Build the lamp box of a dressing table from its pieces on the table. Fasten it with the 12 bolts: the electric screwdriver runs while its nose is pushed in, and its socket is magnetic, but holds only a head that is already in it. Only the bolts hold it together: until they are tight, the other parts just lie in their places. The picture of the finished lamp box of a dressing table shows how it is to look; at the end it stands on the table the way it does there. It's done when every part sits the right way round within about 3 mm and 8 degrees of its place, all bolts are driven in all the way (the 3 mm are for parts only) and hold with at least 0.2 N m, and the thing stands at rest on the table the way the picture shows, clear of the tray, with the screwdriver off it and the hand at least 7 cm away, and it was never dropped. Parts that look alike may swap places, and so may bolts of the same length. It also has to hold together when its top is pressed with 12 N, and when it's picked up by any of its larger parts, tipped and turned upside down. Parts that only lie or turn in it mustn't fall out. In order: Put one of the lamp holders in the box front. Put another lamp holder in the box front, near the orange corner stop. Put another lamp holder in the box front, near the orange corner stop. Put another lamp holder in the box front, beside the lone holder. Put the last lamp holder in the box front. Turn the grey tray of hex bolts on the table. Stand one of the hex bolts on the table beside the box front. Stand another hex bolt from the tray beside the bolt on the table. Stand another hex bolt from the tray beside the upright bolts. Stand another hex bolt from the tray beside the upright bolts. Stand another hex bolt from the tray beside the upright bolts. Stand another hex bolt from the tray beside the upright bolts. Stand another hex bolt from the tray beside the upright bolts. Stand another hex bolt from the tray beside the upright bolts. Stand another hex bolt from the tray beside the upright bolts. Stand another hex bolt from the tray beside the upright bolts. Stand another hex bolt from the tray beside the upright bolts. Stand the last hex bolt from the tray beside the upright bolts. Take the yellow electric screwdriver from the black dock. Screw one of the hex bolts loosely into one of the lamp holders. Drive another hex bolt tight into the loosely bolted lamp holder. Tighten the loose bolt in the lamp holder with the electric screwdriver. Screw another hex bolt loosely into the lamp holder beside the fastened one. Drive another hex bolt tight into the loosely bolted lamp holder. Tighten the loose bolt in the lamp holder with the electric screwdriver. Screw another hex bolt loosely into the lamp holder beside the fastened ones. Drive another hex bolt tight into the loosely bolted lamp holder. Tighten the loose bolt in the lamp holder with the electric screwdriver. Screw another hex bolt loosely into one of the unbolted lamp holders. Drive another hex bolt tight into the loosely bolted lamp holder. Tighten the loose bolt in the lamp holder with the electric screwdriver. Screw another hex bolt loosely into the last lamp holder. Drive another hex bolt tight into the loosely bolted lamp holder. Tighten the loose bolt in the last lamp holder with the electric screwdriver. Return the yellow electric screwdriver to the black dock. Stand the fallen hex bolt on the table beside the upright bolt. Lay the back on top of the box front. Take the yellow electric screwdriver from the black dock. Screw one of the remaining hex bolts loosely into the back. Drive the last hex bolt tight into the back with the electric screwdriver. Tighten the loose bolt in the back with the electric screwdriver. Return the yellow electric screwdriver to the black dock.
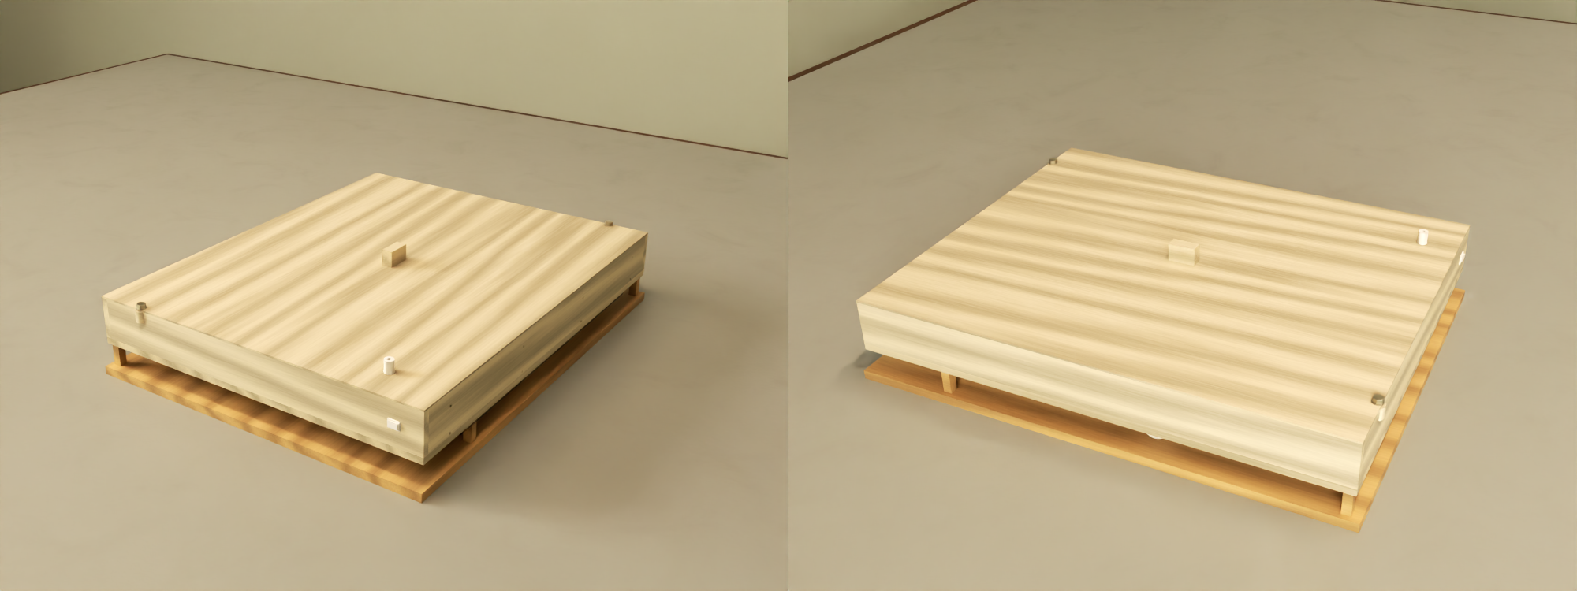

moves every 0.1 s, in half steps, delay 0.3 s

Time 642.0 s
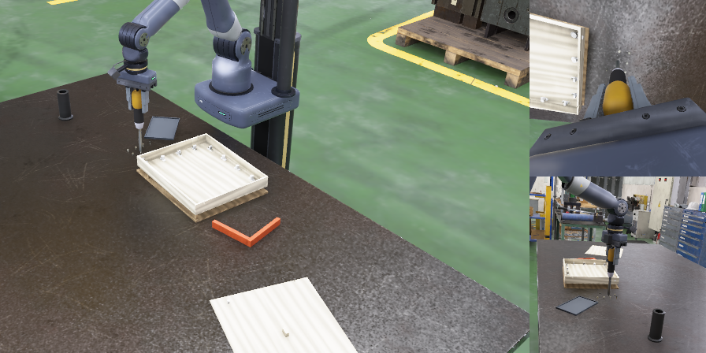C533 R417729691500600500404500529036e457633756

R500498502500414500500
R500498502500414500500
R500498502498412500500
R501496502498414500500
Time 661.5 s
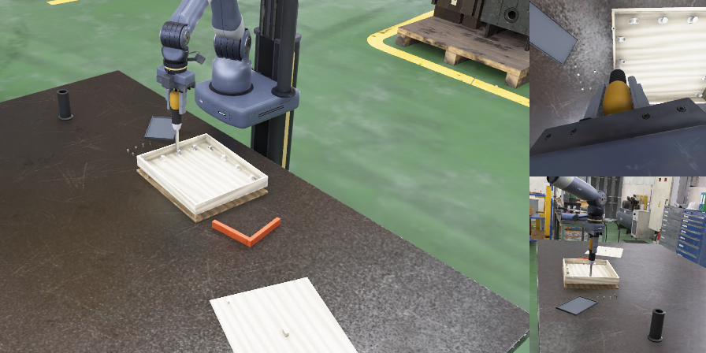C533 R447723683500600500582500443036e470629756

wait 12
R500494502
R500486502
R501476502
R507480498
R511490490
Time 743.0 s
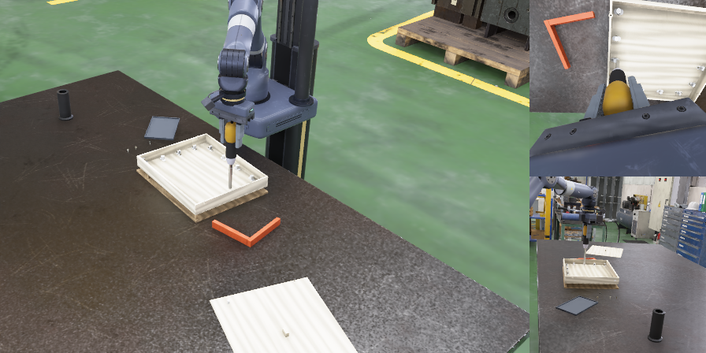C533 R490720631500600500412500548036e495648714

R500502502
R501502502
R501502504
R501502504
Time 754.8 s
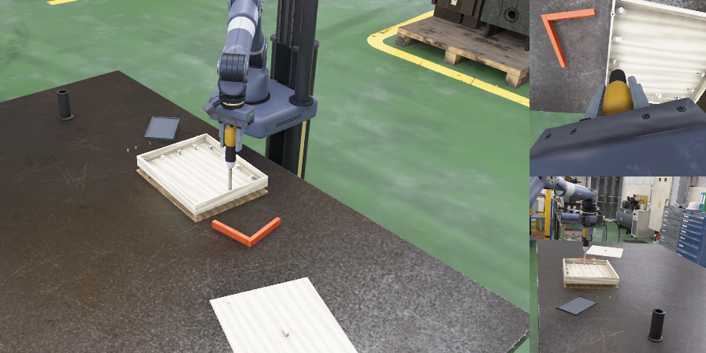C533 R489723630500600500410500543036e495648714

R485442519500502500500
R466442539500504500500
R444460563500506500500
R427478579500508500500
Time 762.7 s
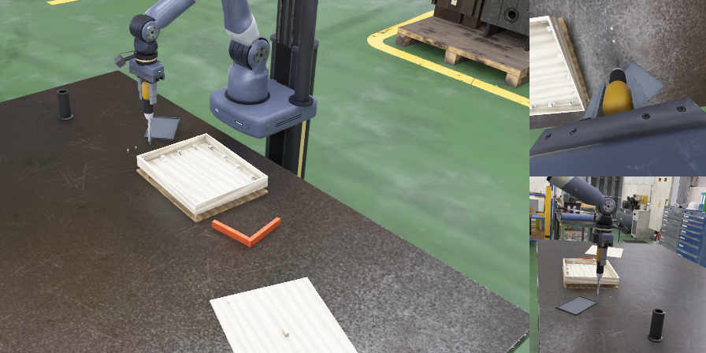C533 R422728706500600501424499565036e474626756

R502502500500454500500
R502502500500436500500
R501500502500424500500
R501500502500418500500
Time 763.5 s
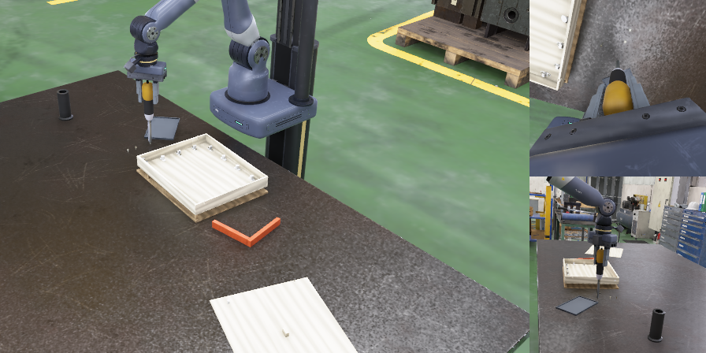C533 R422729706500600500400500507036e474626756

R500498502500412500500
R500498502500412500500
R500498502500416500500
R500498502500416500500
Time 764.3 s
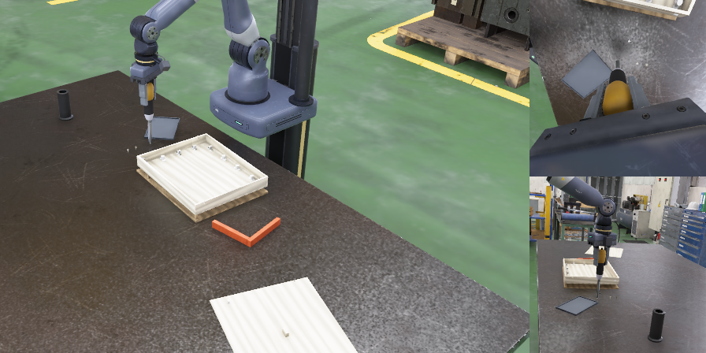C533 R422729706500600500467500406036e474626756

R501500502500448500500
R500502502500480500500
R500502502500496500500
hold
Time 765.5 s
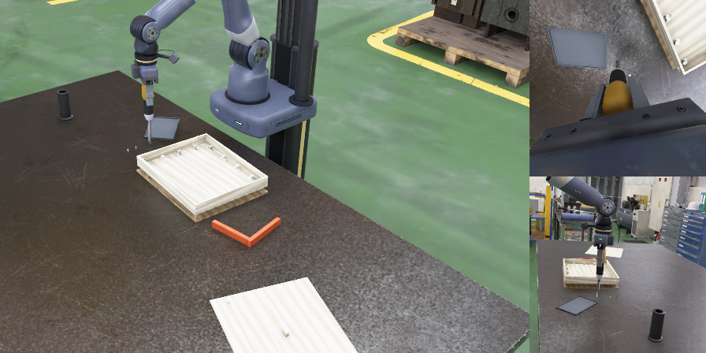C533 R422729707500600500534500406036e474626756

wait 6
R501498502
R501490502
R500482500
R500478500
R504480501
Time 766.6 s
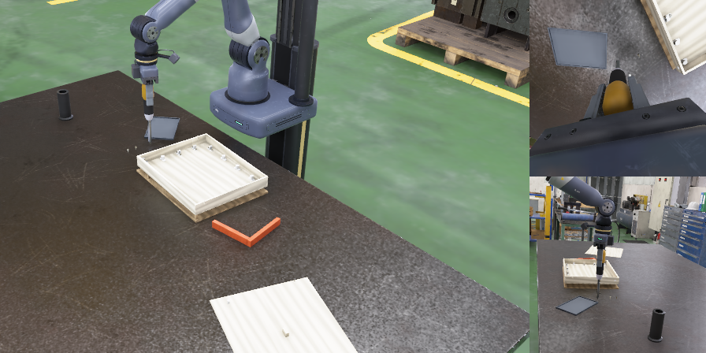C533 R422729707500600500534500406036e474626757

R514484501
R516488500
R510492500
hold
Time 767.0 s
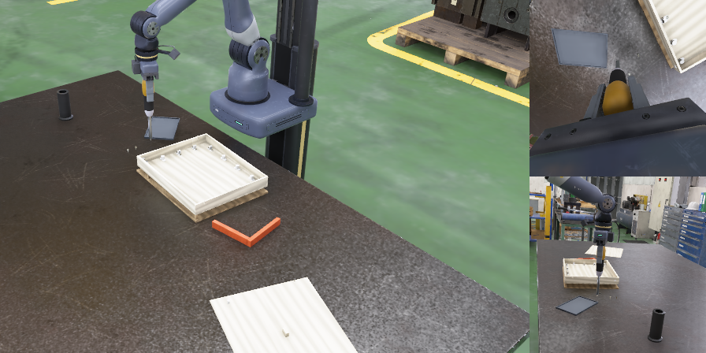C533 R423725707500600500534500406036e476625758

hold
hold
hold
hold
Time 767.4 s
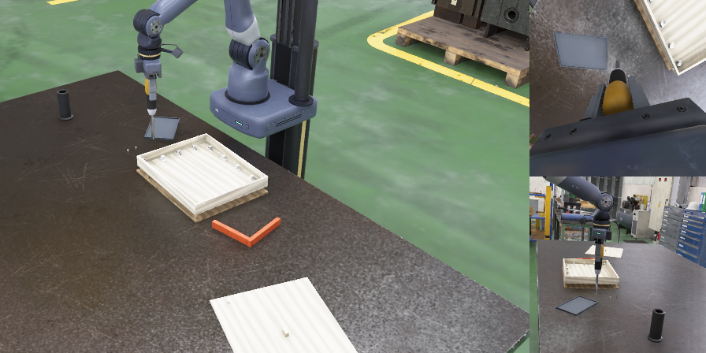C533 R425724706500600500534500406036e477624759

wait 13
R501496502
R501492502
R504486501
R510478500500498500500
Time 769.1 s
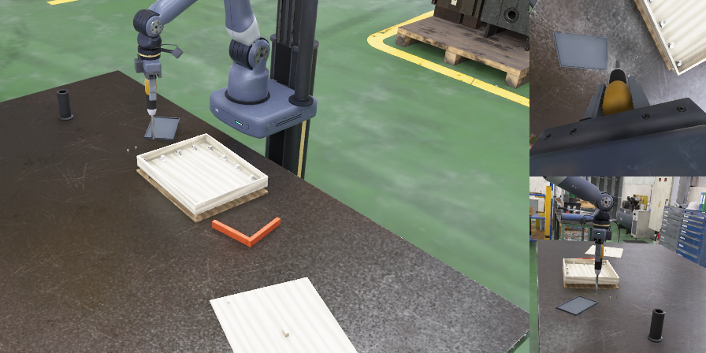C533 R425724706500600500534500406036e477625759

R523470497500496500500
R547464493500494500500
R573462489500492500500
R591464483498488500500
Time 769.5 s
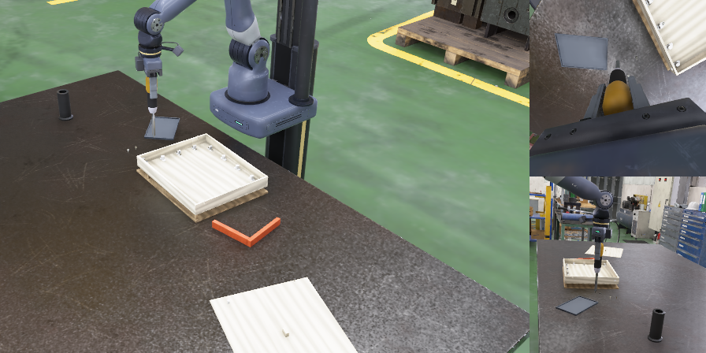C533 R426722706500600500534500406036e478624760

R598472476498486500500
R602476469500486500500
R598478462500486498500
R595482455500486498500
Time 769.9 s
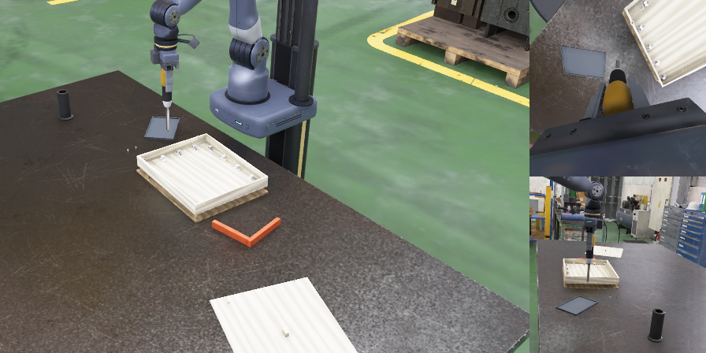C533 R440715703500600500540500408036e487621765

R591486448500484498500
R590488442500484498500
R585490436498484500500
R577490428498484500500
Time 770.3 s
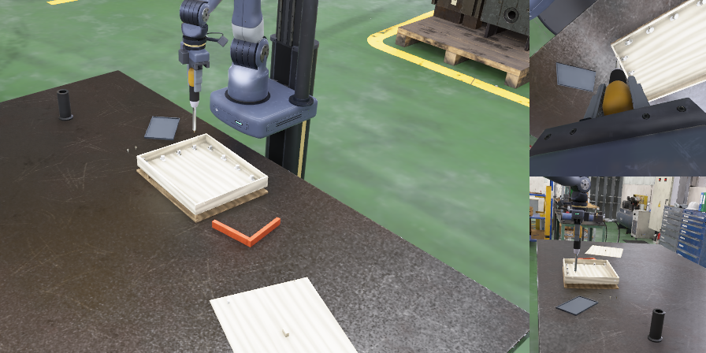C533 R462710695500600500550500413036e493620767

R570488422499484498500
R566490415500484498500
R560492412500484500500
R553498408498484500500
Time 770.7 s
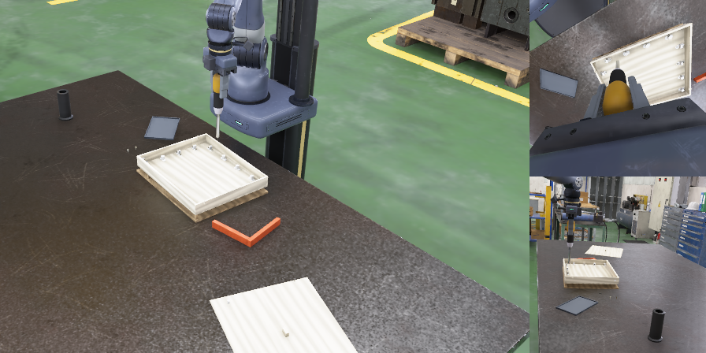C533 R480708681499600500560500420036e495622759

R545502406498484500500
R537510408498486500500
R528518416498488500500
R516530440498492500500
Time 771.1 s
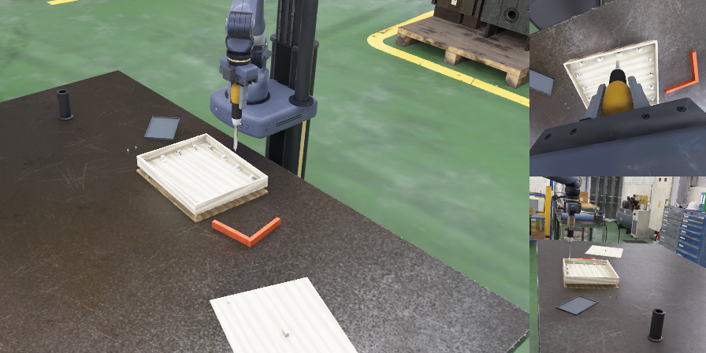C533 R494707661500600500569500428036e497627743

R506536466498496500500
R501532488
R499522498
R500512502500500500500
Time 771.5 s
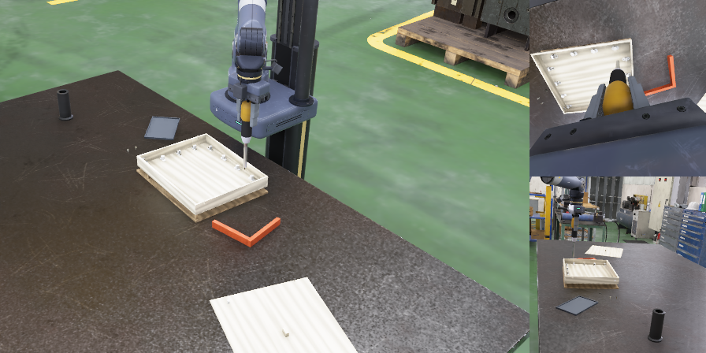C533 R500712643500600500576500435036e499636727

R499506504
hold
hold
R500496502
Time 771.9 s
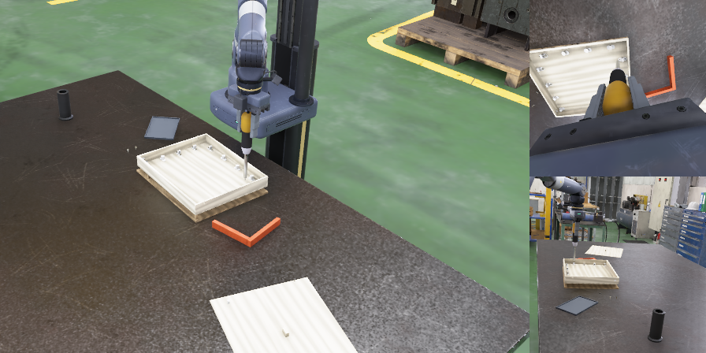C533 R500718641500600500576500435036e499638724

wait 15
R500498500
R503504497
R505508495
R503508497
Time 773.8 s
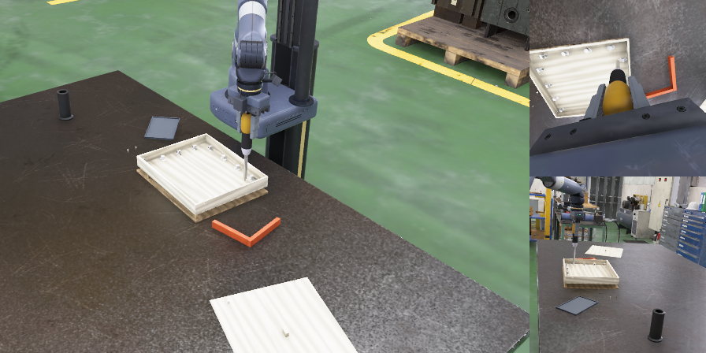C533 R500718641500600500576500435036e499639724

R500504500
R500502502
R499502504
hold
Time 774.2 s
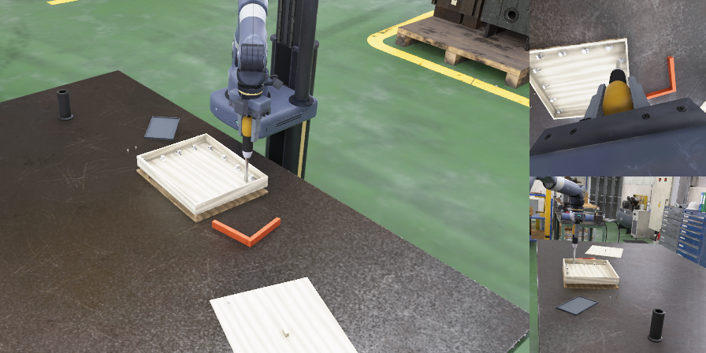C533 R501720640500600500576500435036e500640722

R500498502
hold
hold
hold
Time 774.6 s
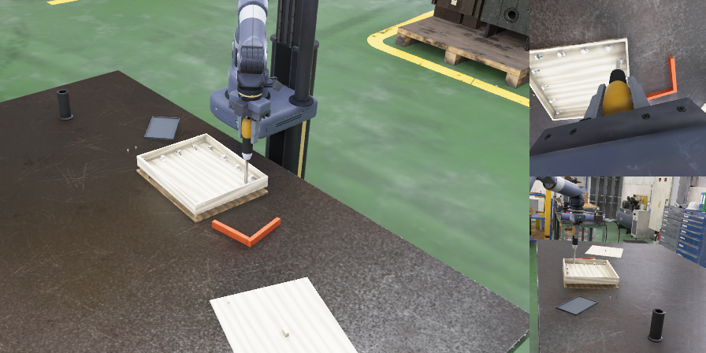C533 R501721640500600500576500435036e500640722

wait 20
R501500502
R502504500
R502504500
R500500502
hold
hold
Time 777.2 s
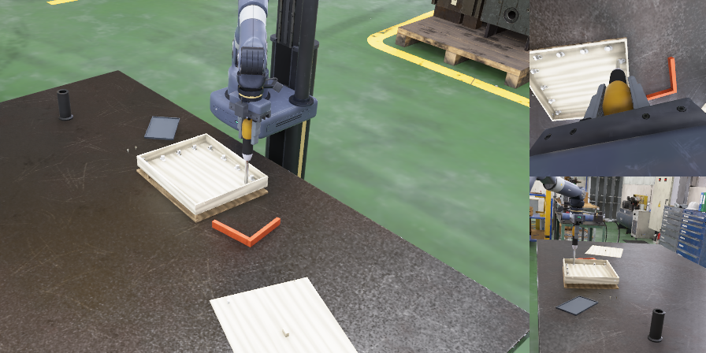C533 R501722640500600500576500435036e500640722

R499496504
hold
hold
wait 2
R500496502
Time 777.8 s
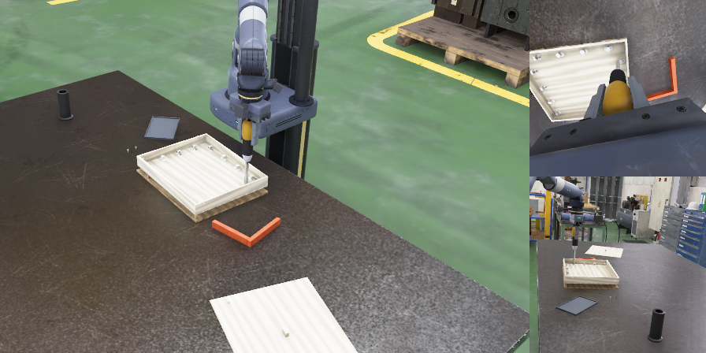C533 R501723640500600500576500435036e500640722

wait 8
R500500502
R500504500
R500504500
R500502502
hold
R499502504
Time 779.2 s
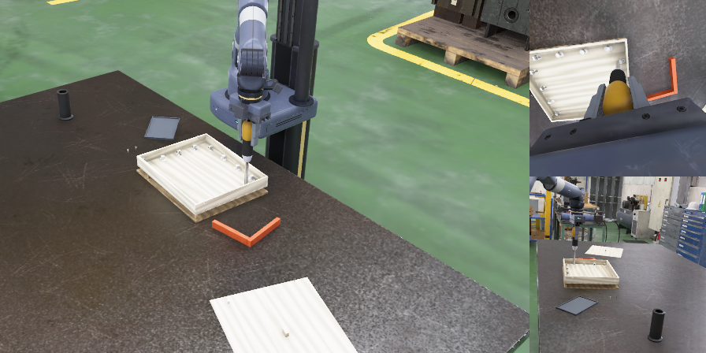C533 R501723640500600500576500435036e500640721

R499504504
R499508504
R500508502
hold
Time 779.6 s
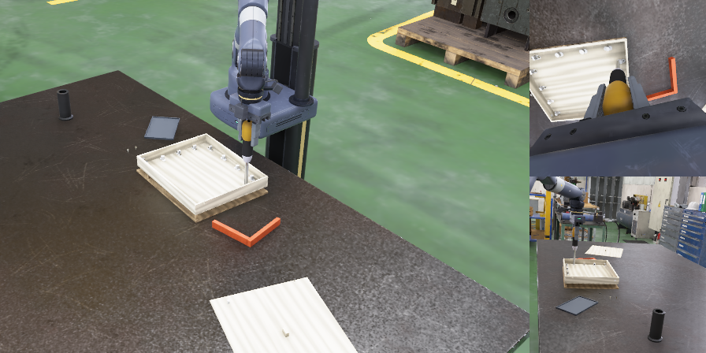C533 R501723640500600500576500435036e500640721

R500506502
hold
hold
hold
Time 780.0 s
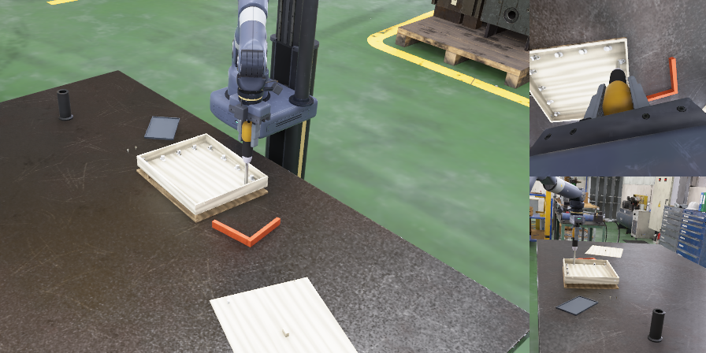C533 R501724640500600500576500435036e500641721

R499502504
R499498504
hold
hold
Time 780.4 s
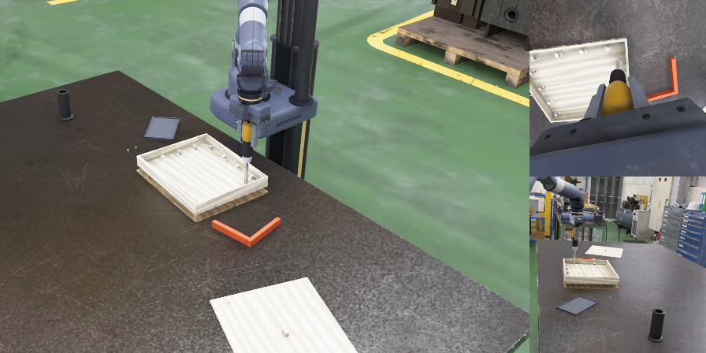C533 R501724640500600500576500435036e500641721

hold
hold
hold
hold
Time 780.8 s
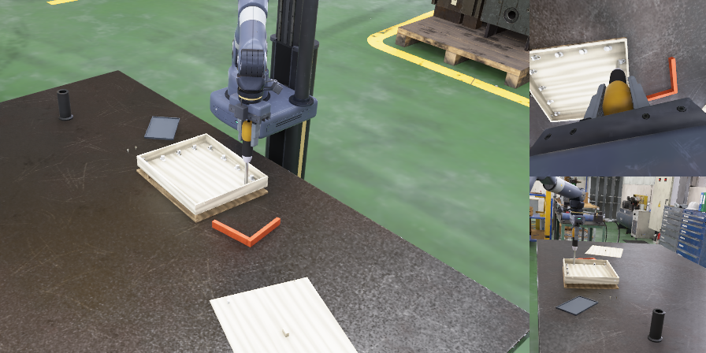C533 R501723640500600499576500435036e500640722

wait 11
R501506502
R501508502
R500508502
R499506504
hold
hold
R500500502
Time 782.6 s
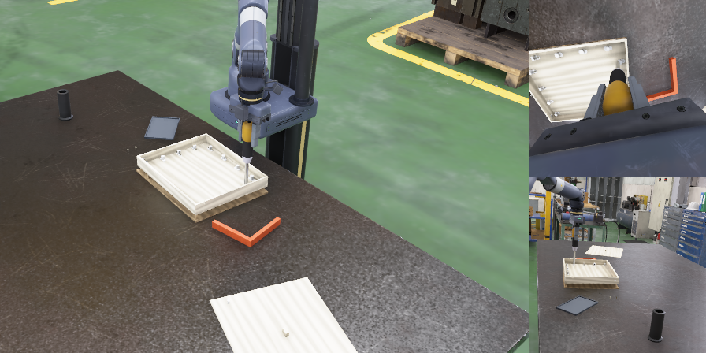C533 R501724640500600499576500435036e500641721

R500496502
hold
hold
hold
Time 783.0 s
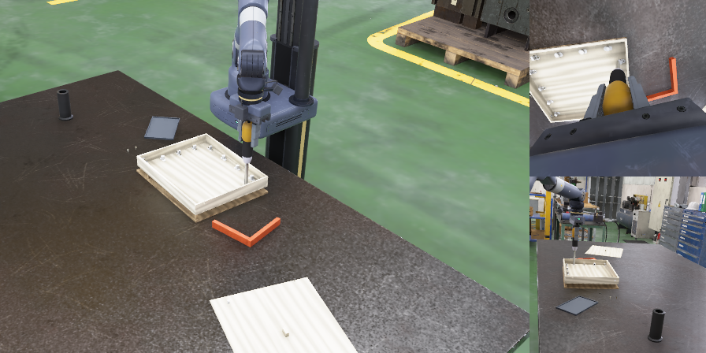C533 R501724640500600499576500435036e500640721

hold
hold
hold
hold
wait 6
